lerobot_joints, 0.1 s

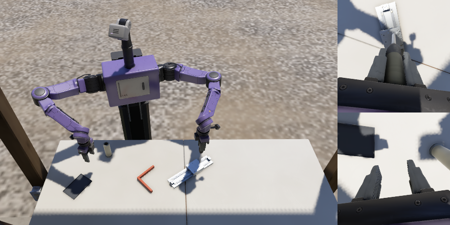R joints 124 79 42 124 -67 -90 9, 399 -330 151, 0 0 -100, -86 50 0, 50. L joints 96 58 82 92 -54 -105 -26, 543 315 212, 0 0 -100, 100 -5 0, 29. Torso joints 769. Base. Camera 1498 -99 1486, -70 16 -70, 24 97 -2
{"right_j1.pos": 124.4, "right_j2.pos": 79.4, "right_j3.pos": 41.9, "right_j4.pos": 124.4, "right_j5.pos": -66.6, "right_j6.pos": -89.7, "right_j7.pos": 9.3, "right_grip.pos": 53, "left_j1.pos": 96.1, "left_j2.pos": 57.7, "left_j3.pos": 81.5, "left_j4.pos": 91.7, "left_j5.pos": -53.9, "left_j6.pos": -104.9, "left_j7.pos": -26.2, "left_grip.pos": 31, "t1.pos": 769.4, "forward.pos": 0.0, "left.pos": 0.0, "turn_left.pos": 0.0}

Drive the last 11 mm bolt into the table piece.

{"right_j1.pos": 124.4, "right_j2.pos": 79.6, "right_j3.pos": 41.9, "right_j4.pos": 124.5, "right_j5.pos": -66.7, "right_j6.pos": -89.7, "right_j7.pos": 9.3, "right_grip.pos": 53, "left_j1.pos": 96.2, "left_j2.pos": 57.7, "left_j3.pos": 81.5, "left_j4.pos": 91.8, "left_j5.pos": -53.7, "left_j6.pos": -105.1, "left_j7.pos": -26.1, "left_grip.pos": 0, "t1.pos": 769.5, "forward.pos": 0.0, "left.pos": 0.0, "turn_left.pos": 0.0}
